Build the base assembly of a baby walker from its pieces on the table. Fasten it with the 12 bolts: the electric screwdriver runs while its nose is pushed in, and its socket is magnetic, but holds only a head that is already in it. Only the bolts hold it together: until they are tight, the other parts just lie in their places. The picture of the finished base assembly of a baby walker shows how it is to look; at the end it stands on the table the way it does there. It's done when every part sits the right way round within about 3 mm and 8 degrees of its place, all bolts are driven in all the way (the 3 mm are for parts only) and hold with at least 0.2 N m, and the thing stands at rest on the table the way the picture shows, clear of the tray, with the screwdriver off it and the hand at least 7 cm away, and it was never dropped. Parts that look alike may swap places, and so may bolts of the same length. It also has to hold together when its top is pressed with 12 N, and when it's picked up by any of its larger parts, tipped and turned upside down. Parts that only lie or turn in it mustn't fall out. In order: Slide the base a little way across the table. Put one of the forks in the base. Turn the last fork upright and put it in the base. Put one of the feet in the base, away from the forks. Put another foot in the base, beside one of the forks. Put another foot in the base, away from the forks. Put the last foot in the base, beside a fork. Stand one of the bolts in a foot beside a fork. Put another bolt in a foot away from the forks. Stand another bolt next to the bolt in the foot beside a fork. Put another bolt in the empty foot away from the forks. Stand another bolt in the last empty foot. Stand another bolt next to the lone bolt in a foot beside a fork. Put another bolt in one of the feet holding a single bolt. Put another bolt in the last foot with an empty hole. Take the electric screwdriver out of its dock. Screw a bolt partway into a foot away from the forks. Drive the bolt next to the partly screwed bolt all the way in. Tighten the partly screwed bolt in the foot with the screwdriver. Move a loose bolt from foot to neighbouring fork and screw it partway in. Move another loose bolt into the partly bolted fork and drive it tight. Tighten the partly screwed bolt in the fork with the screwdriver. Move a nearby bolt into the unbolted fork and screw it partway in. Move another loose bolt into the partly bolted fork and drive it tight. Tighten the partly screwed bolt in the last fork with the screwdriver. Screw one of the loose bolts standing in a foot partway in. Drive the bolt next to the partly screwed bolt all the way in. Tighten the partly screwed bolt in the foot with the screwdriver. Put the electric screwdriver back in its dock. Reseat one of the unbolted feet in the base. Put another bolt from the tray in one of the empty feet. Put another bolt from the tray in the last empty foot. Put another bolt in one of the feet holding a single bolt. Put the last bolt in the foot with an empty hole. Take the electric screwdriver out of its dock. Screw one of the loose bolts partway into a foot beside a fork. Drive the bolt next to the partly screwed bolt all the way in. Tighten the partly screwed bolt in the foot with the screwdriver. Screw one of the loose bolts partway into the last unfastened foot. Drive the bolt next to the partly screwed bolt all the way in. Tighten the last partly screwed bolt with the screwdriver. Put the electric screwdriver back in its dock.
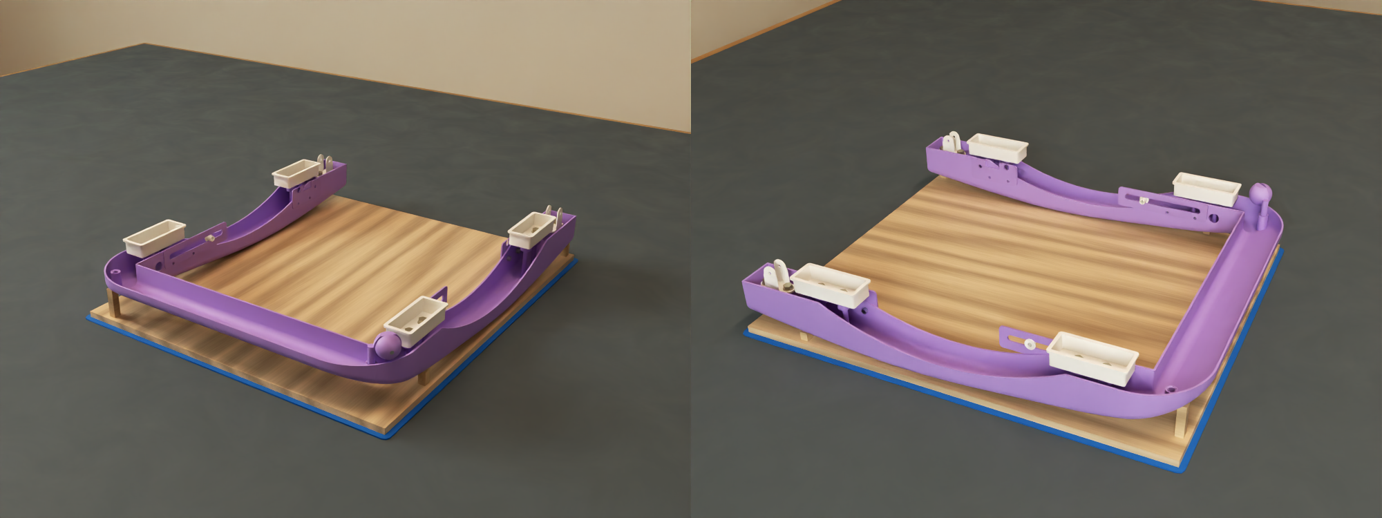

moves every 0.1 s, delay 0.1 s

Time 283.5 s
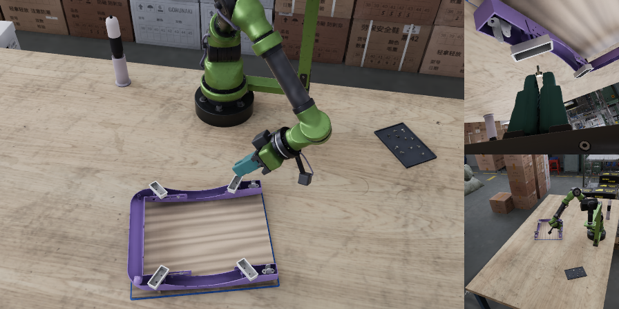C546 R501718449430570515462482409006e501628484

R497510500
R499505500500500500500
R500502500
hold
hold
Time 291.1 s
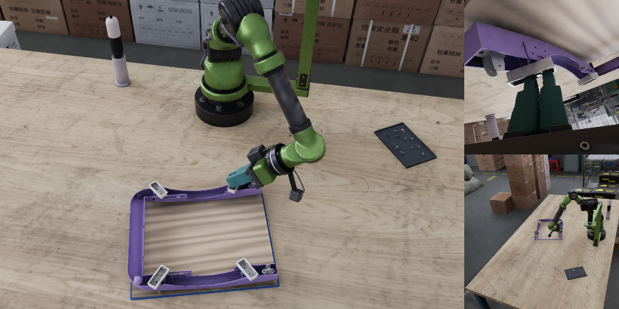C546 R499726449427566519461482410006e504633479

R500501500
hold
hold
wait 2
Re512497506
hold
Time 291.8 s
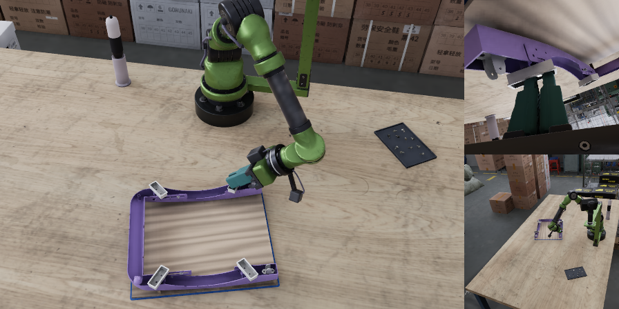C546 R499727449427566519460482410006e504633479

hold
hold
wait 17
R500500500500501499500
R500499500
hold
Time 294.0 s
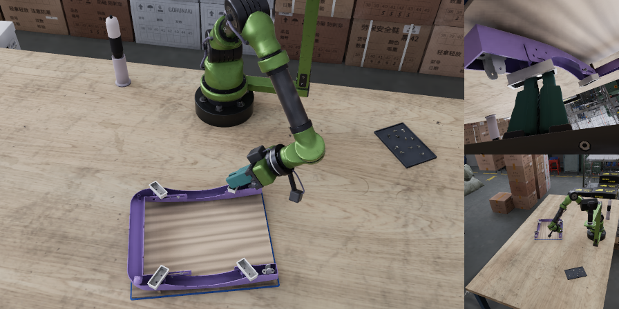C546 R499727449428566519460482410006e507632480

hold
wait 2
Re504500501
R500500500500500500504
hold
hold
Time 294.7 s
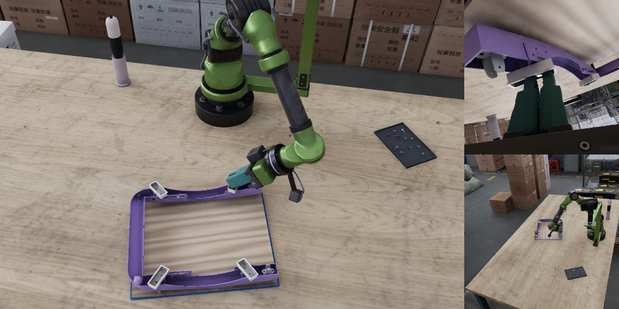C546 R499726449428567519460482410006e508632481

hold
hold
hold
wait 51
R501497500
R502492500500499500504
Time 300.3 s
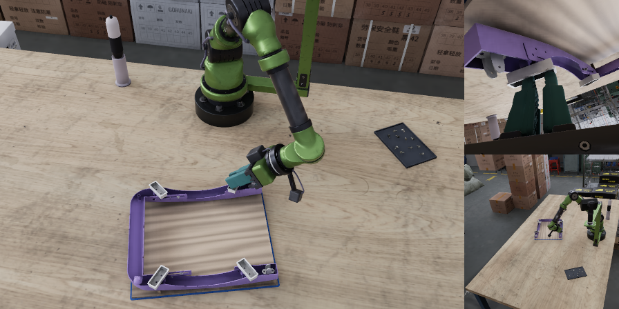C546 R499726449428567519460482410010e508632481

R507484501500496499500
R514479503500492499500
R526479504500485498500
R535483506500479497500
R542491508501475496500
